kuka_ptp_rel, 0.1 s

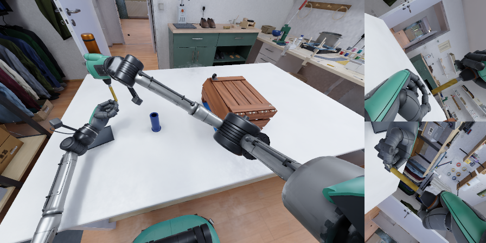R joints 70 5 -55 84 16 -41 -59, 683 137 1038, 99 1 -12, -2 99 -15, 0, tips 34 64 102, 20 39 66, 5 38 66, -9 34 62, -22 32 59. L joints 21 13 -2 86 111 -36 7, 622 133 897, 26 -94 22, -97 -26 3, 0, tips 17 -39 106, 19 -52 108, 7 -45 64, -10 -43 57, -22 -42 51. Torso joints 198. Base. Head -14 37. Camera 163 -20 1243, 65 -19 -74, -23 -97 4

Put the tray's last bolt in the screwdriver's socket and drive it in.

L: PTP_REL {A1 0.02, A2 -0.40, A3 0.35, A4 -0.22, A5 0.39, A6 -0.38, A7 -0.59}
L: SET_middle({middle_x 0.0, middle_y -1.0, middle_z -0.8})
